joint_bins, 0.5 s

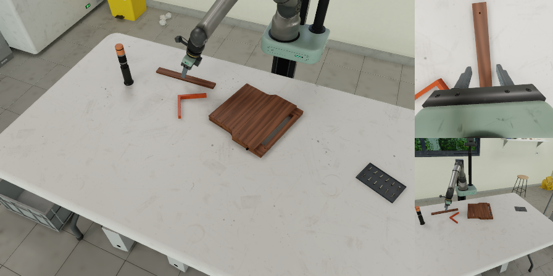R joints 19 38 -11 93 -17 41 -104, 542 -327 811, 0 -35 -94, -100 0 0, 56. Torso joints 401. Base. Camera 1634 326 1849, -56 -29 -77, -42 91 -3

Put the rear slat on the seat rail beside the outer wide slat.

193 158 168 60 177 192 57 131 128 128 128 128
